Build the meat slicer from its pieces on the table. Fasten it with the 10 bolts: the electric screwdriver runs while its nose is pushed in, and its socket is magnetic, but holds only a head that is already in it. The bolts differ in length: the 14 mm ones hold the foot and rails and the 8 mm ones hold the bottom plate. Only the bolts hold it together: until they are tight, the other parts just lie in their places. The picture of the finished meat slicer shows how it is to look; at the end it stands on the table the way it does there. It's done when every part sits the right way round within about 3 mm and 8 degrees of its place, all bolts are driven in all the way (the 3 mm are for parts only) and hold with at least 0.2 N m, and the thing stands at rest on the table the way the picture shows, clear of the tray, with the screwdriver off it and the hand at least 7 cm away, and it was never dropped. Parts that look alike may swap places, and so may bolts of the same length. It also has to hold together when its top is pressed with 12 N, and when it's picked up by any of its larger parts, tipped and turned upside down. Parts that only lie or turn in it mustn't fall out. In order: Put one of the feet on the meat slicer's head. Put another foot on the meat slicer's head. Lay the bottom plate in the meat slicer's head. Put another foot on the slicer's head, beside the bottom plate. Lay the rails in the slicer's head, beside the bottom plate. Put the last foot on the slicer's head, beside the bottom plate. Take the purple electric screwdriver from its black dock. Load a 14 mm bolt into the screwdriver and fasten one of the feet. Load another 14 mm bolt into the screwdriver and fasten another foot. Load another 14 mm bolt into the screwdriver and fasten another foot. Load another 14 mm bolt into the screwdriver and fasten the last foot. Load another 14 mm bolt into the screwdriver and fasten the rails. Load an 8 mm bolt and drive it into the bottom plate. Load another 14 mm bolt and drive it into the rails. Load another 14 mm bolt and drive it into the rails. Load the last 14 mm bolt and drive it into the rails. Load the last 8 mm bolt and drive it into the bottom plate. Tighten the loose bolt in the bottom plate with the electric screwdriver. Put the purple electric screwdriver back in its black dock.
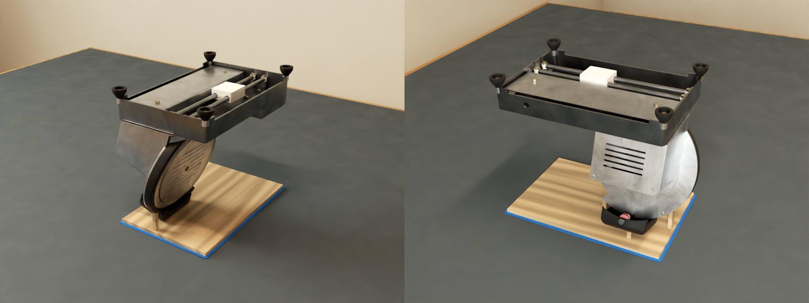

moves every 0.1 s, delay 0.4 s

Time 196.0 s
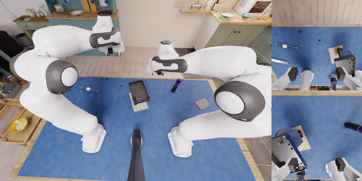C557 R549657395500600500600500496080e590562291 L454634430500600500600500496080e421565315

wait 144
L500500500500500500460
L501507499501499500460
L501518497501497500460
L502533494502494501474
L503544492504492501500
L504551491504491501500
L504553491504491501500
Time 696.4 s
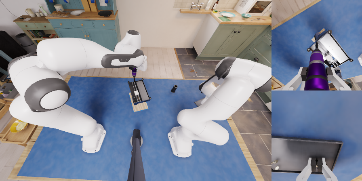C557 R683726363500600499589500545002e627583329 L499641393500600502589501454037e425563301

hold
hold
hold
hold
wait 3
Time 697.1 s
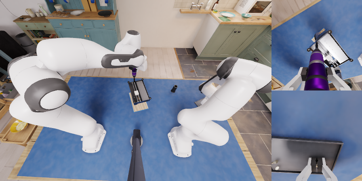C557 R683726362500600499589500545002e628583328 L499641393500600502589501454037e425563301

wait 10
L500501500
L500502500
L500504500
L500505500
hold
hold
hold
hold
hold
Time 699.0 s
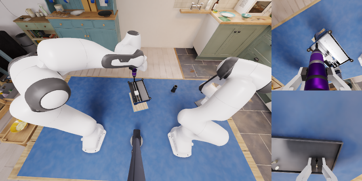C557 R683726363500600499589500545002e629583328 L499641393500600502589501454037e425563301

hold
L499503499
hold
L500503500500500500500
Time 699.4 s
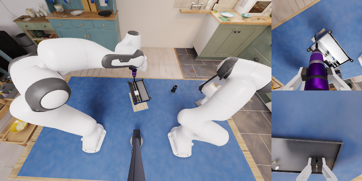C557 R683726363500600499589500545002e629583328 L499641393499600502589501454037e425563302

L500503500
hold
hold
L500501500
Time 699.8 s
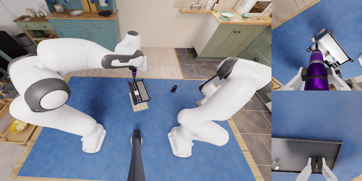C557 R683726363500600499589500545002e629583328 L499641393500600503589501454037e425563301

L500499500
L500498500
hold
hold
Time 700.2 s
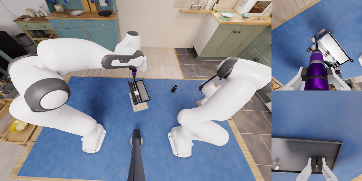C557 R683726363500600499589500545002e629583328 L499642393500600503589501454037e425563301

hold
hold
hold
hold
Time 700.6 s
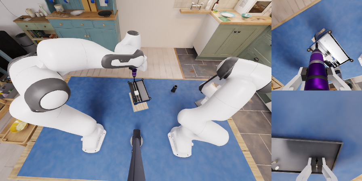C557 R683726363500600499589500545002e629583328 L499641393500600502589501454037e425563301

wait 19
R500494500 L500500500
R499485500499502501500 L500502500
R493476502496505502500 L500504500
R482471503492510504500 L500505500
R471471505489513506500
R465474505488514506500 L499504499
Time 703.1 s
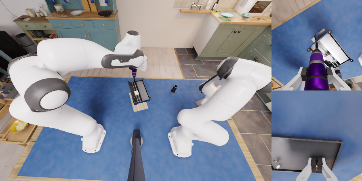C557 R683725362500600499589500545002e628582327 L499641393500600502589501454037e425563301

R461479506487514507500
R459481507487514507500
R458483507487514507500 L500504500
R456483507487514507500
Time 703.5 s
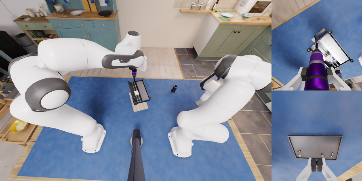C557 R675713364493599489595510531002e619576323 L499642393499600502589502454037e425563302

R456485507487514507500
R456485508487514507500
R456487508487514507500
R456486508488515507500
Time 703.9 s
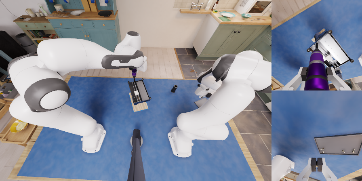C557 R658706366480595474597522508002e612572320 L499642393500600503589502454037e425563301

R456486508488515507500
R456486508488514507500 L500504500
R456487508487514508500
R456486508487514508500
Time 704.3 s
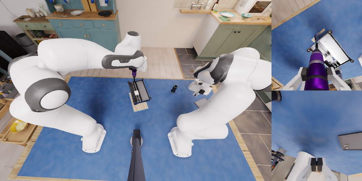C557 R640700369466587464594530483002e608570319 L499642393500600503589502454037e425563301

R456486508488515507500
R455486509488515507500
R456487509488515508500
R456487509488514508500 L499504500
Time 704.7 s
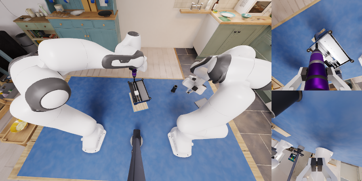C557 R622694372450576459585533458002e606570319 L499642393499600502589502454037e425563302

R456486509488514507500
R456486509488515507500
R456486508488515507500 L500504499
R456486508488515508500
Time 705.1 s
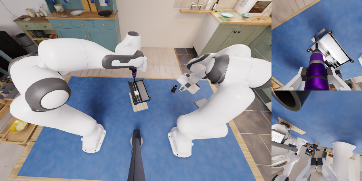C557 R604689376435564459570531436002e604570320 L499642393499600502589502454037e425563302

R456486508488515508500
R457487508488515507500 L500504500
R456486508488515507500
R456486507488515507500
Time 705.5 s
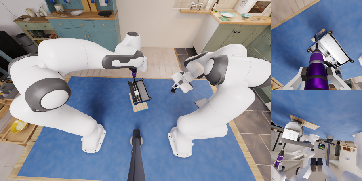C557 R586683379422551464553524419002e601570319 L499643393500600503589501454037e425563301

R457487506489514507500
R459488504489514506500
R467490502491511505500
R477491500495507504500
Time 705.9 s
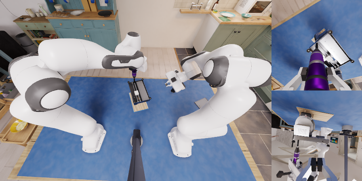C557 R568677382411537474532512406002e599569318 L499643393500600503589502454037e425563302

R487495500498504502500
hold
hold
hold
